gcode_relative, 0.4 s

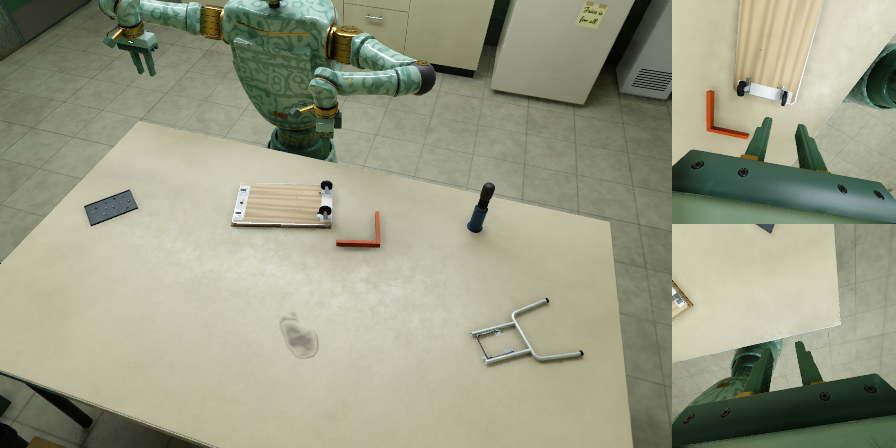R 400 -331 1071, 0 0 -100, 0 -100 0, 32. L 449 284 966, 1 0 -100, -96 -29 -1, 33. Base. Camera 1450 642 1854, -62 -20 -76, -31 95 1

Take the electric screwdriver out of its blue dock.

T1 G91 G1 X0.1 Y-0.4 Z-0.2
T2 G91 G1 X-0.2 Y-0.3 Z0.0
M100 (base) 0.0 50.7 0.2
